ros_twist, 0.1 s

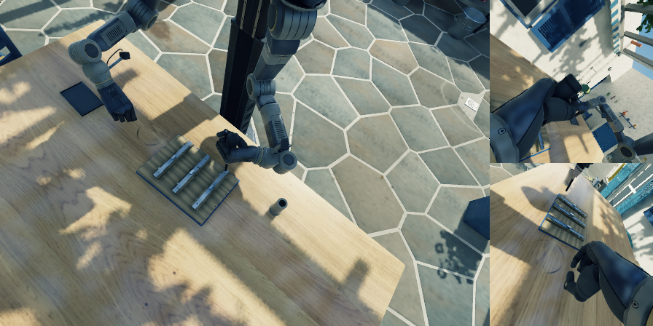R 432 -117 93, 0 0 -100, 13 99 0, 1, tips 18 35 106, 18 60 108, 6 44 74, -10 41 66, -22 40 59. L 324 210 241, -9 -99 8, -99 8 -13, 0, tips 36 -64 103, 20 -36 71, 5 -34 70, -9 -30 66, -21 -29 64. Base. Camera 662 452 907, -42 -15 -89, -63 76 17

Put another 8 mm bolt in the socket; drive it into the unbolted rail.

right_twist: {linear: {x: 0.000, y: 0.000, z: 0.000}, angular: {x: 0.00, y: 0.00, z: 0.00}}
right_gripper: {position: 0.001}
right_thumb: {thumb_x: 0.000, thumb_y: 0.000, thumb_z: 0.000}
right_index: {index_x: 0.000, index_y: 0.000, index_z: 0.000}
right_middle: {middle_x: 0.000, middle_y: 0.000, middle_z: 0.000}
right_ring: {ring_x: 0.000, ring_y: 0.000, ring_z: 0.000}
right_little: {little_x: 0.000, little_y: 0.000, little_z: 0.000}
left_twist: {linear: {x: -0.005, y: -0.013, z: -0.043}, angular: {x: 0.00, y: 0.00, z: 0.00}}
left_gripper: {position: 0.000}
left_thumb: {thumb_x: 0.000, thumb_y: 0.000, thumb_z: 0.000}
left_index: {index_x: 0.000, index_y: 0.000, index_z: 0.000}
left_middle: {middle_x: 0.000, middle_y: 0.000, middle_z: 0.000}
left_ring: {ring_x: 0.000, ring_y: 0.000, ring_z: 0.000}
left_little: {little_x: 0.000, little_y: 0.000, little_z: 0.000}
cmd_vel: {linear: {x: 0.000, y: 0.000}, angular: {z: 0.00}}
